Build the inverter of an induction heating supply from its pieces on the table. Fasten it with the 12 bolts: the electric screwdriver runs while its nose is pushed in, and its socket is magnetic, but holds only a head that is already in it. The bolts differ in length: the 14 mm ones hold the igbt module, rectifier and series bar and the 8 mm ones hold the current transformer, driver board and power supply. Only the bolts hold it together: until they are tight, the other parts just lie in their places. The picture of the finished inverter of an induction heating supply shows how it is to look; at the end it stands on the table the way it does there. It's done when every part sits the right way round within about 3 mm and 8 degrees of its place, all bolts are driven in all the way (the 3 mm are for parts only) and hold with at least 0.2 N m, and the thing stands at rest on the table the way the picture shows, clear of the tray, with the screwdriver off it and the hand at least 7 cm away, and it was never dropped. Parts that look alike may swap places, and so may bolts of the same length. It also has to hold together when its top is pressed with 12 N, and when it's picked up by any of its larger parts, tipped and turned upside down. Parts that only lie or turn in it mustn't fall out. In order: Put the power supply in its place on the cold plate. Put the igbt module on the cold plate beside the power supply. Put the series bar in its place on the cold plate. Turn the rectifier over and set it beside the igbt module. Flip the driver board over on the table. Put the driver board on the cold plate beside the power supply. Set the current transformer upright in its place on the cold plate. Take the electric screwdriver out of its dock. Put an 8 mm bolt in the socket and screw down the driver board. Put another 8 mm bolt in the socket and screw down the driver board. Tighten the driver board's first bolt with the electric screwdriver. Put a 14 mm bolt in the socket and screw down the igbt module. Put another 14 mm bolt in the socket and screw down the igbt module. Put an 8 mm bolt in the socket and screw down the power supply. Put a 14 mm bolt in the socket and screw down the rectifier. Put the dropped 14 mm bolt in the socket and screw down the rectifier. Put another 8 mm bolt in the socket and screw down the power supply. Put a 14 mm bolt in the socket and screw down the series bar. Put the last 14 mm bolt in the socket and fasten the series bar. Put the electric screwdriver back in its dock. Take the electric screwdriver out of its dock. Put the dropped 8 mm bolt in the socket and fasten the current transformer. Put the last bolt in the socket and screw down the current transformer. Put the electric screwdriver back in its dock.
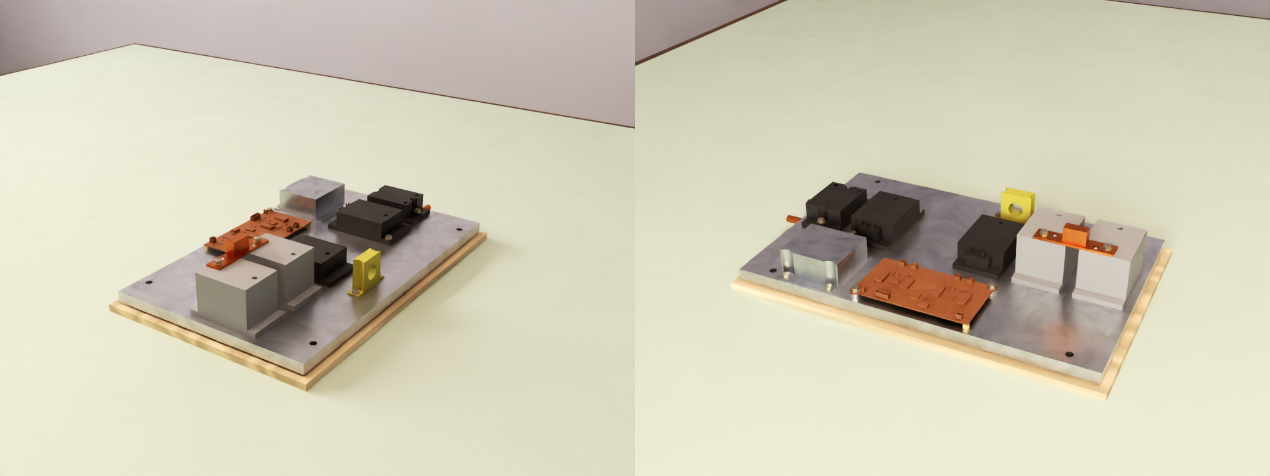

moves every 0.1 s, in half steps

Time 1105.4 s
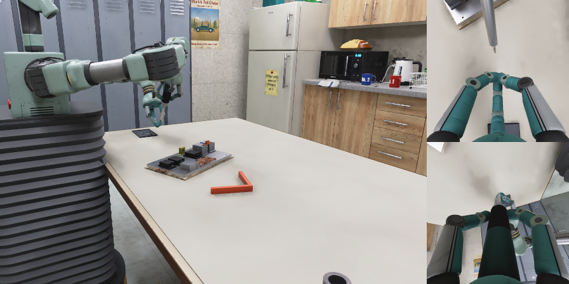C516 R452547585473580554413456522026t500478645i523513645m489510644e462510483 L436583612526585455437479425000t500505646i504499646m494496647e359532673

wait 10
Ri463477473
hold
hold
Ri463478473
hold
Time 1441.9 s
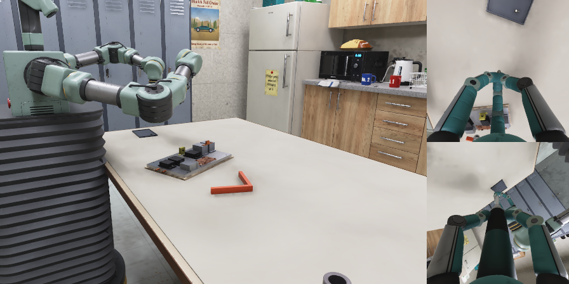C516 R456546575461558571438426527027t500477646i519510646m482510645e459536470 L434579621500600500526500596000t500504646i504498646m494496647e376504660

Rt499532482
R496496502t499532482
Rt499532482
Rt499532482i468479475
Rt499532482
Rt499532482
Rt499532482
Rt499532482
Rt499532482m534474468
Rt499532482
Rt499532482
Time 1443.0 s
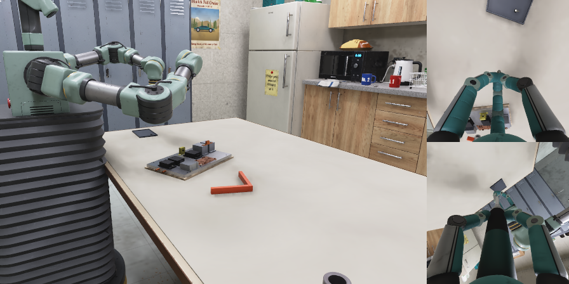C516 R456546576460557572439425526027t500477646i519510646m482509646e459537471 L434579621500600500527500596000t500504646i504498646m494496647e376504660

Rt499532482
Rt499532482
Rt499532482
Rt499532482
Rt499532482
Rt499532482
Rt499532482
Rt499532482
Rt499532482
Rt499532482
Rt499532482
Rt499532482
Rt499532482
Rt499532482
Rt499532482
Rt499532482
Rt499532482
Rt499532482
Rt499532482
Rt499532482
Rt499532482
Rt499532482 L497496500498504499500
R497496500498500499500t499532482 L498498499497510498500
R496496502t499532482 L498498499495520494500
R496496502497500498500t499532482 L498500496491532491500
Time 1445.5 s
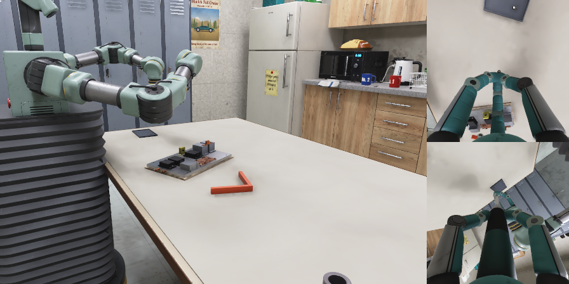C516 R456546576460558571439425526027t500477646i519510646m482509646e459537471 L434579621502600498533501594000t500504646i504498646m494496647e376504660

R495496504t499532482 L499498494488546489500
R493496503496500495500t499532482 L499500492484560484500
R492496504496500495500t499532482 L500500490482572480500
R494496505495498494500t499532482 L500502490481580475500
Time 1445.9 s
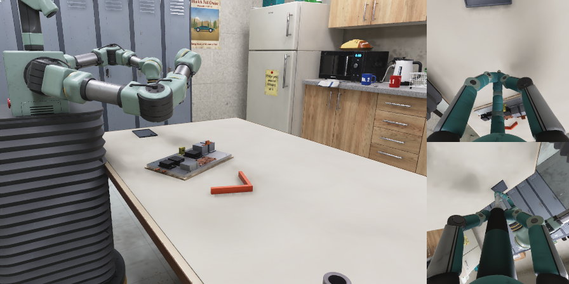C516 R456546576462560570437427528027t500477646i519510646m482509646e459536471 L434579619508599488562504578000t500504646i504498646m494496647e372506663

R493496507493498495500t499532482 L501502491482586470500
R493496507493498495500t499532482 L501502491481586467500
R493496507492498494500t499532482 L500502490485586465500
R491496509492498494500t499532482 L501502488486584461500
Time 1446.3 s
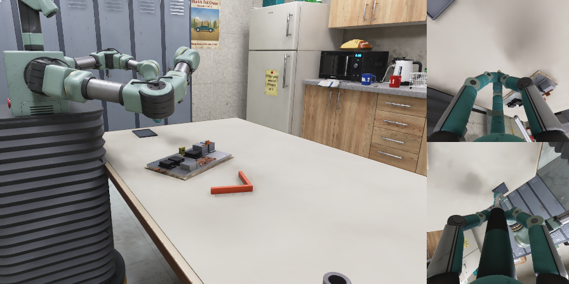C516 R455546577462564567435430530027t500477646i519510646m482509646e460534473 L435580618516595474591496541000t500504646i504498646m494496647e367512668

R491494509491498491500t499532482 L501502488488584458500
R490494510491498491500t499532482 L502502490491582454500
R490496510490498490500t499532482 L502502490493580451500
R490496510489498492500t499532482 L501504488495578448500
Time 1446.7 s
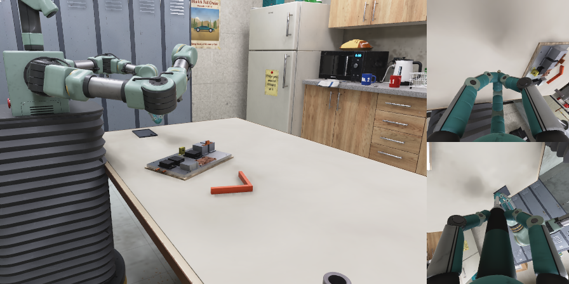C516 R454546579465568564432435532027t500477646i519510646m482509646e461532476 L436580615523589460597474498000t500504646i504498646m494496647e362518672

R490496510489498492500t499532482 L501504488495576445500
R492496511489498492500t499532482 L501502488497574442500
R492496511490498490500t499532482 L501502488498572440500
R490496510490498490500t499532482 L501502488500570437500
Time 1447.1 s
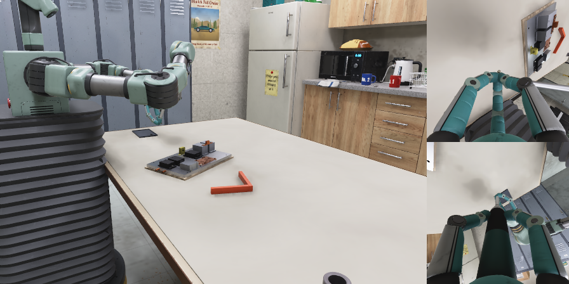C516 R453547580467573560429439535027t500477646i519510646m482509646e462529480 L437581613530581449580449467000t500504646i504499646m494496647e356526674

R491496509491498491500t499532482 L501504488502568435500
R491496509492498494500t499532482 L501504488504566432500
R493496507492498494500t499532482 L502504487505564430500
R493496507492498494500t499532482 L502504487507560427500
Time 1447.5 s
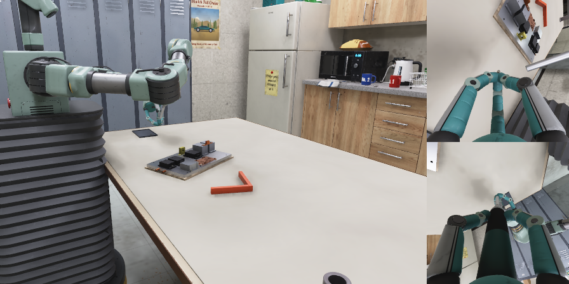C516 R452547582469578555426444537027t500477646i519510646m482509646e463526483 L438582611536568436534427441000t500504646i504499646m494496647e352534676

R494496505493500495500t499532482 L502504487507556427500
R494496505493500495500t499532482 L502504487508554425500
R495496504t499532482 L502502487508548430500
R495496504495498497500t499532482 L502502490508540437500
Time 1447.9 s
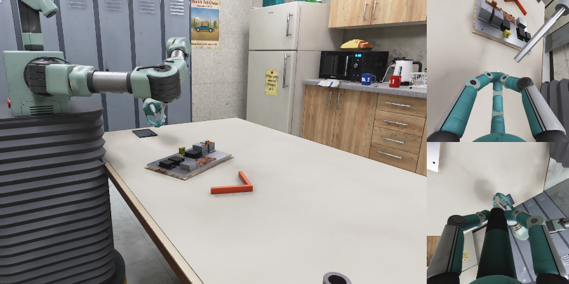C516 R451547583471580553425447539027t500477646i519510646m482509646e463524486 L439582609540557428491425435000t500504646i504499646m494496647e348544675

Rt499532482 L501502491505532447500
R496496502t499532482 L500500493506522460500
R497496500500500497500t499532482 L499500494504514473500
Rt499532482
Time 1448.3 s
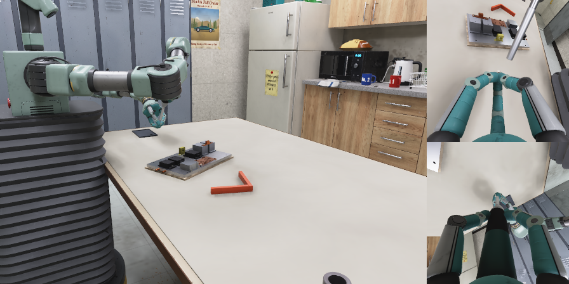C516 R451547584471581551424448539027t500477646i519510646m482509646e464523487 L439583608543549424463433436000t500504646i504499646m494496647e346550674

Rt499532482
Rt499532482
Rt499532482
Rt499532482
Rt499532482
Rt499532482
Rt499532482
Rt499532482
Rt499532482
Rt499532482
Rt499532482
Rt499532482
Rt499532482
Rt499532482
Rt499532482
Rt499532481
Rt499532481
Rt499532482i468480475
Rt499532482
Rt499532482
Rt499532481
Rt499532481
Rt499532482
Rt499532482i468479475
Rt499532481
Rt499532481
Rt499532481
Rt499532482
Rt499532482
Rt499532481
Rt499532481
Rt499532481
Rt499532481
Rt499532481
Rt499532481
Rt499532481
Rt499532481
Rt499532481
Rt499532481
Rt499532481
Rt499532481
Rt499532481
Rt499532481
Rt499532481
Rt499532481
Rt499532481
Rt499532481
Rt499532481
Rt499532481
Rt499532481
Rt499532481
Rt499532481
Rt499532481
R497496498502492497500t499532481 L498494496507502500500
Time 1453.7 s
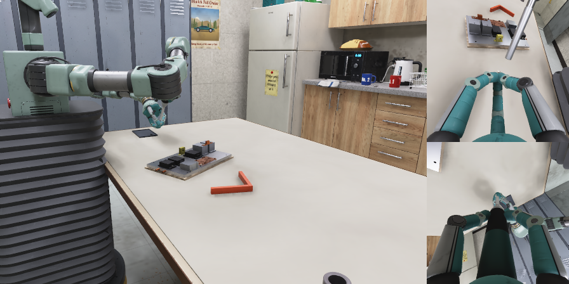C516 R451547584472581551424449539027t500477646i518510646m482509646e464523487 L439583608543548424461433436000t500504646i504499646m494496647e346550674

R497496498506478487500t499532481 L499490494522504501500e524460504
R498496499510472482500t499532481 L501482491538508502500
R500496497508476486500t499532481 L501476488552512502500
Rt499532481 L502474487560514505500
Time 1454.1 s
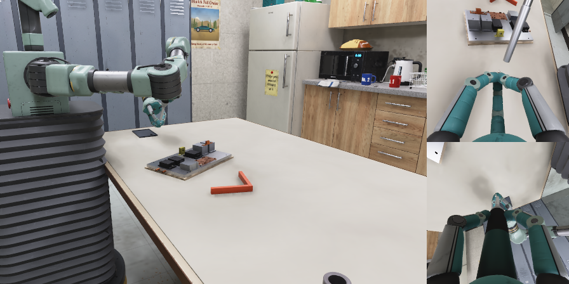C516 R451547584471581551416453528027t500477646i518510646m482509646e464523487 L439581607540560431459444428000t500504646i504499646m494496647e351542675

Rt499532481 L502472487564516506500
Rt499532481 L502474487565516509500
Rt499532481 L501472488564518510500
Rt499532481 L501474488555516509500
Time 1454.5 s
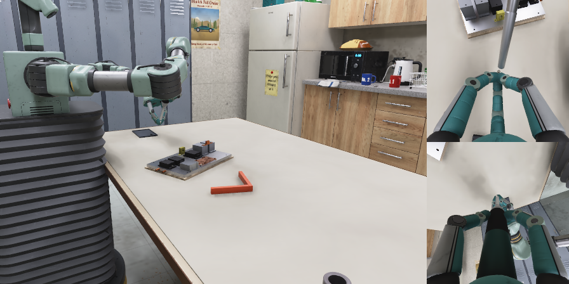C516 R451547583471581551415454525027t500477646i518510646m482509646e464523487 L440578605531582452454469417000t500504646i504499646m494496647e362525672

Rt499532481 L501476488537512506500
Rt499532481 L500480490
R496494499t499532481
Rt499532481
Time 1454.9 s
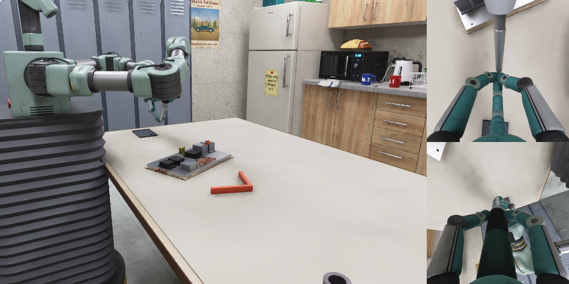C516 R451547583471581551415454525027t500477646i518510646m482509646e464523487 L440576604527589464450481415000t500504646i504499646m494496647e368517668

Rt499532481
Rt499532481
Rt499532481
Rt499532481
Rt499532481
Rt499532481
Rt499532481
Rt499532481
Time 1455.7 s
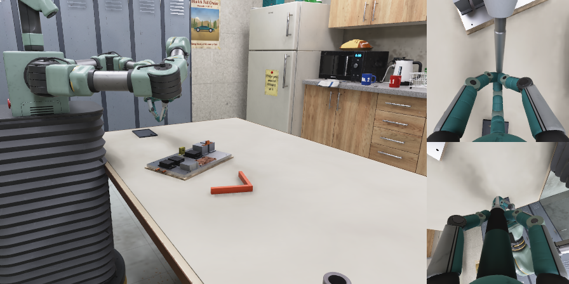C516 R451547583471581551415454526027t500477646i518510646m482509646e464523487 L440575604527590464450481415000t500504646i504499646m494496647e368516668

Rt499532481
Rt499532481
Rt499532481
Rt499532481
Rt499532481
Rt499532481
Rt499532481
Rt499532481
Rt499532481 L497496498
Rt499532481 L497494498
Rt499532481
Rt499532481 L497492498
Rt499532481
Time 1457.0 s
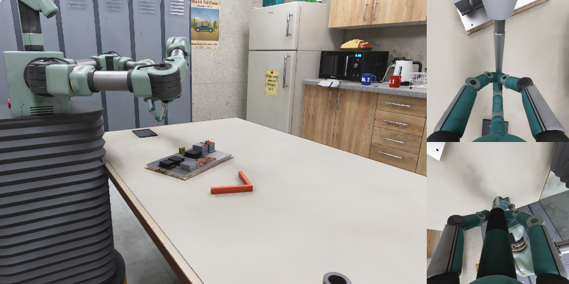C516 R451547583471581551415454526027t500477646i518510646m482509646e464523487 L440575604527590464450481415000t500504646i504499646m494496647e368516668

Rt499532481 L498494496
Rt499532481 L500496497
Rt499532481 L498496499
Rt499532481
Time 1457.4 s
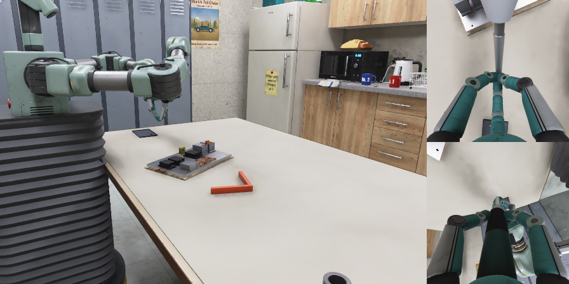C516 R451547583471581551415454526027t500477646i518510646m482509646e464523487 L440575604527590464450481415000t500505646i504499646m494496647e368516668

Rt499532481
Rt499532481 L496496499
Rt499532481
Rt499532481 L497498498
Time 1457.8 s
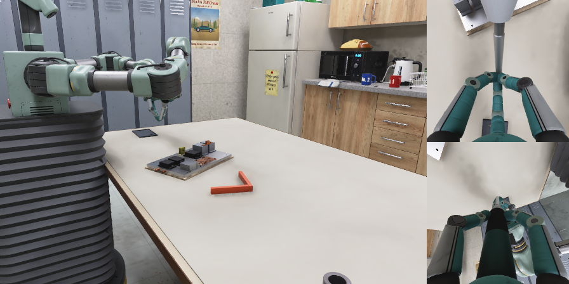C516 R451547583471581551415454525027t500477646i518510646m482509646e464523487 L440574604527590464450481415000t500505646i504498646m494496647e368516668

Rt499532481
Rt499532481 L500498497
Rt499532481 L500498500
Rt499532481
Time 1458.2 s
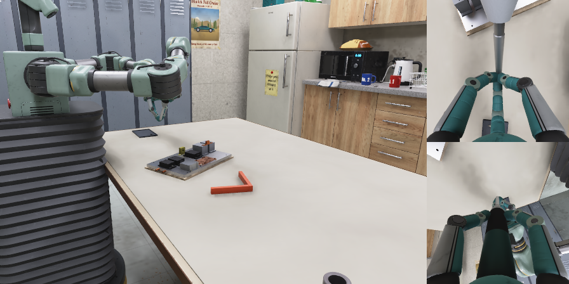C516 R451547583471581551415454526027t500477646i518510646m482509646e464523487 L440575604527590464450481415000t500505646i504498646m494496647e368516668

Rt499532481 L499496502
R497496500501500498500t499532481 L496494502
Rt499532481 L494494501
Rt499532481 L494496498
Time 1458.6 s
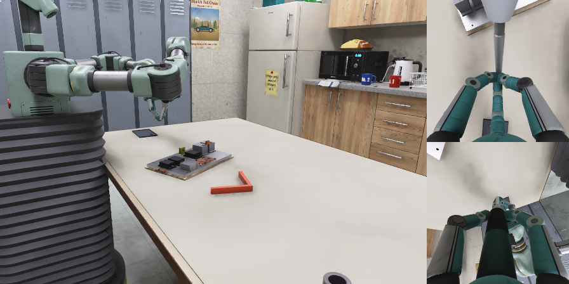C516 R451547583471581551415454525027t500477646i518510646m482509646e464523487 L440574604527590464450481415000t500505646i504498646m494496647e368516668

Rt499532482m534475469 L495498494
Rt499532482 L497498493
Rt499532481
Rt499532481 L498496499
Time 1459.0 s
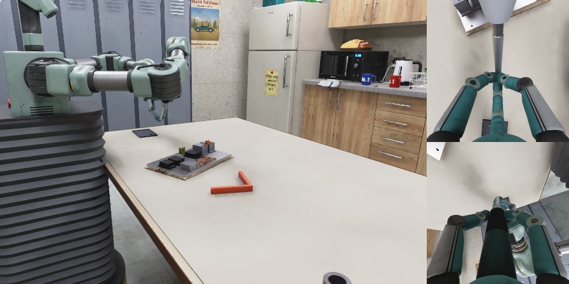C516 R451547583471581551415454525027t500477646i519510646m482509645e464523487 L440575603527590465450481415000t500504646i504498646m494496647e368516668

Rt499532482 L500494500
Rt499532482
Rt499532481
Rt499532481
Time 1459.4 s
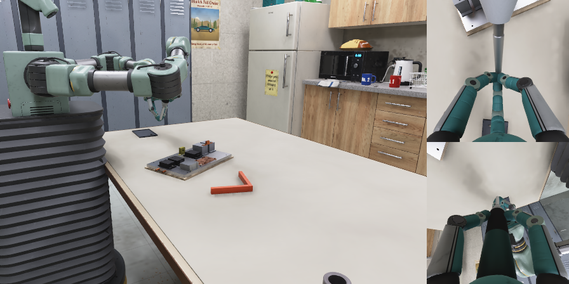C516 R451547583471581551415454525027t500477646i519510646m482509645e464523487 L440574604527590465450481415000t500504646i504498646m494496647e369516668

Rt499532481 L497498500
Rt499532481 L496502502
Rt499532481 L494506505
Rt499532481 L493512507
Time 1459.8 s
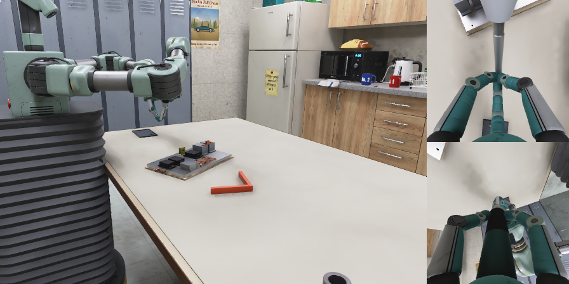C516 R451547583471581551415454525027t500477646i518510646m482509646e464523487 L440575604527590464450481415000t500504646i504498646m494496647e368516668

Rt499532481 L487518515
Rt499532481 L483524525
Rt499532481 L477530533
Rt499532481 L475530536
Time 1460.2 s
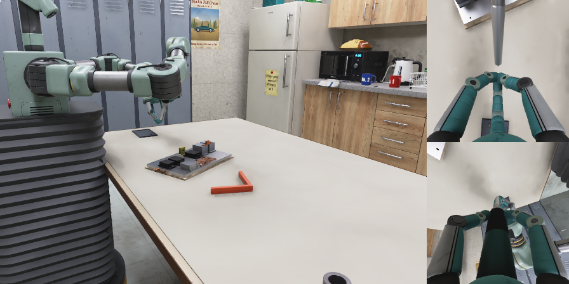C516 R451547583471581551415454525027t500477646i518510646m482509646e464523487 L438579608527590464450481415000t500504646i504498646m494496647e365518670

Rt499532481 L478526531
Rt499532481
Rt499532481 L491506509
Rt499532481
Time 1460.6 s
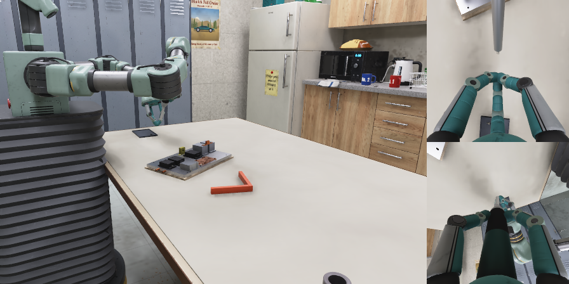C516 R451547584471581551415454525027t500477646i518510646m482509646e464523487 L436582611527590464450481415000t500504646i504498646m494496647e362520672

Rt499532481
Rt499532481
Rt499532481
Rt499532481
Rt499532481
Rt499532481 L498496499
Rt499532481
Rt499532481
Rt499532481
Rt499532481
Rt499532481
Rt499532481
Rt499532481
Rt499532481
Rt499532481
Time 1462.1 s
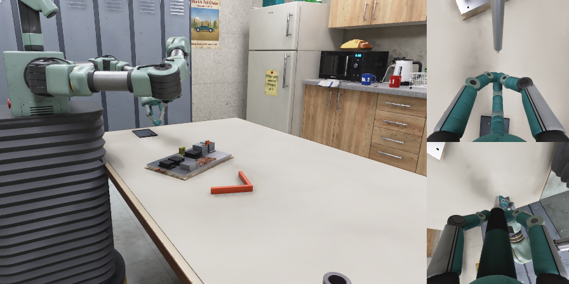C516 R451547584471581551415454525027t500477646i518510646m482509646e464523487 L436582611527590464450481415000t500504646i504498646m494496647e362520672

Rt499532481
Rt499532481
Rt499532481
Rt499532481
Rt499532481
Rt499532481
Rt499532481
Rt499532481
Rt499532481
Rt499532481
Rt499532481
Rt499532481
Rt499532481
Rt499532481
Rt499532481
Rt499532481
Rt499532481
Rt499532481i469479475
Rt499532481
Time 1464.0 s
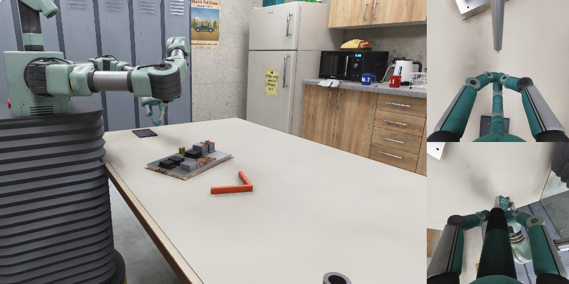C516 R451547584471581551415454525027t500477646i519510646m482509646e464523487 L436582611527590464450481415000t500504646i504498646m494496647e362520672

Rt499532481
Rt499532481
Rt499532481
Rt499532481
Rt499532481
Rt499532481
R500496493497500498500t499532481 L495498504t500483489i478512483m523514482
R503496485495498494500t499532481 L490498510502500501500t500494495i491505493m511507492
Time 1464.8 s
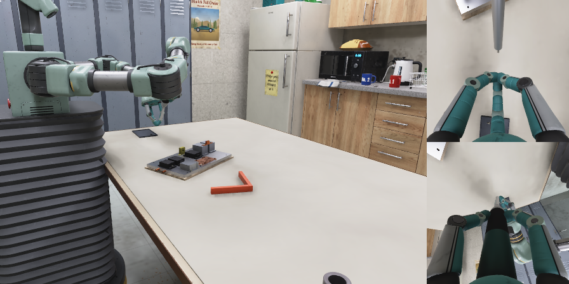C516 R451547583472581551415454525027t500477646i519510646m482509646e464523487 L435582611527590464450481415000t500504646i504498646m494496647e362520672

R510496472489492488500t499532481 L484500523503500502500t500505500i503497500m499500499
R516496460482488480500t499532481 L479500537507500505500t500503501i502497501m499500500
R525496444472482473500t499532481 L474504555511498508500t500510501i509494501m493496500
R533498428465476466500t499532481 L468508573517498514500t500515500i513491500m488493500
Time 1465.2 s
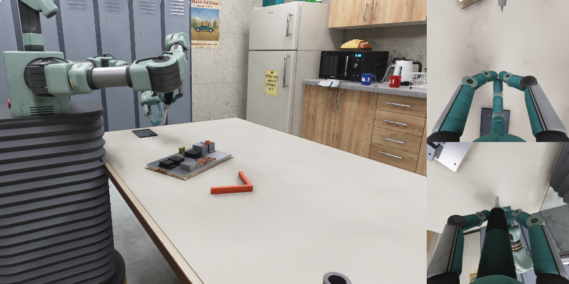C516 R454548578477587542410464524027t500477646i519510646m482509646e463518486 L433583616525591467451483415003t500510647i508496647m491495647e359519673

R537498416459472464500t499532481 L462514588523498519500i512493500
R539498410456470462500t499532481 L459518601530498523500t500507500
R535498415458472466500t499532481 L458522605533498526500
R533498425462474471500t499532481 L459524603533498526500
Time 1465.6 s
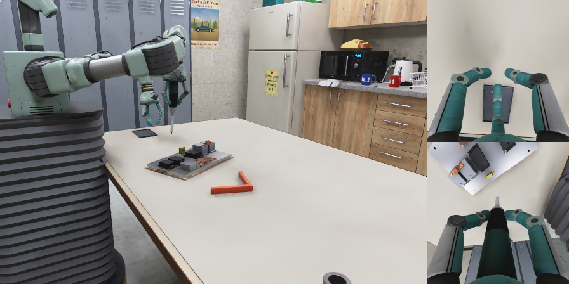C516 R461549562492598516401490513027t500477646i519510646m482509646e462506484 L426586634513598483454491412029t500523647i520489647m481489647e356515674

R525498440469480478500t499532481 L464528592532498525500
R518496457477484484500t499532481 L469530579527498521500
R511496474t499532481 L477532560523498516500
Rt499532481 L483528542516498511500
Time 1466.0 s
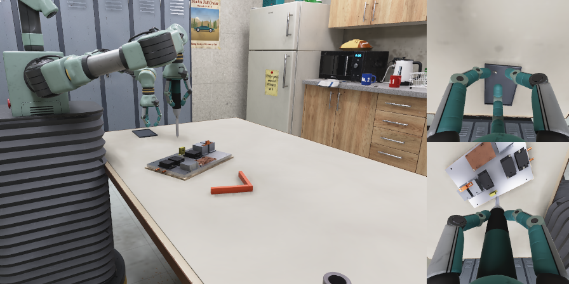C516 R465549555500600504400499505027t500477646i519510646m482509646e460500483 L421592647502600497455498411030t500523647i520489647m480489647e357512674

R499496494497498498500t499532481 L490524525
Rt499532481 L494518513
Rt499532481 L497512505
Rt499532481
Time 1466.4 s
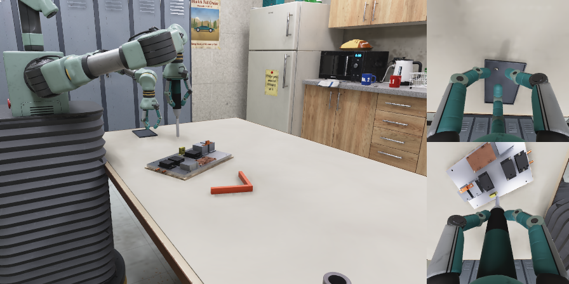C516 R465549555500600503400500505027t500477646i519510646m482509646e460500483 L420595649500600500456500410030t500523647i520489647m480489647e358513673

Rt499532481
Rt499532481
Rt499532481
Rt499532481
Rt499532481
Rt499532481i468480475
Rt499532481
Rt499532481
Rt499532481
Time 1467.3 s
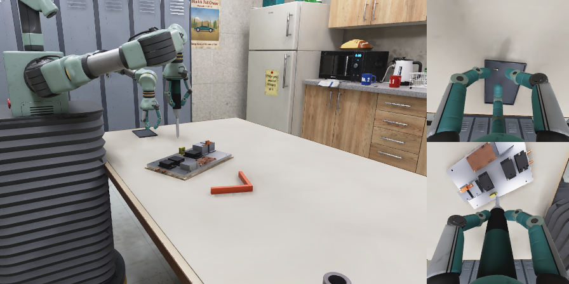C516 R465549555500600503400500505027t500477646i518510646m482509646e460500483 L420595649500600500456500410030t500523647i520489647m480489647e358513673

Rt499532481
Rt499532481
Rt499532481
Rt499532481
Rt499532481
Rt499532481
Rt499532481
Rt499532481
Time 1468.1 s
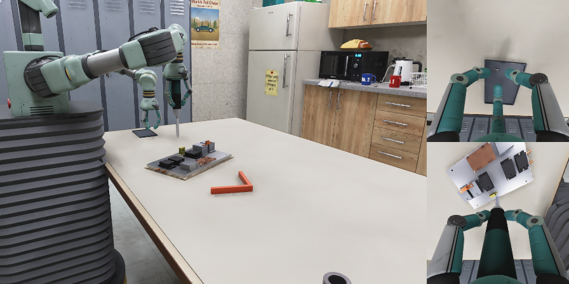C516 R465549555500600503400500505027t500477646i518510646m482509646e460500483 L420595649500600500456500410030t500523647i520489647m480489647e358513673

Rt499532481
Rt499532481
Rt499532481
Rt499532481
Rt499532481
Rt499532481
Rt499532481
Rt499532481
Rt499532481
Rt499532481
Rt499532481
Rt499532481
Rt499532481
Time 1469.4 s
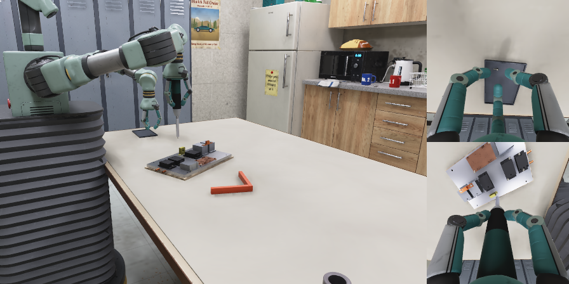C516 R465549555500600503400500505027t500477646i518510646m482509646e460500483 L420595649500600500456500410030t500523647i520489647m480489647e358513673

Rt499532481
Rt499532481
Rt499532481
Rt499532481
Rt499532481i469479475
Rt499532481
Rt499532481
Rt499532481
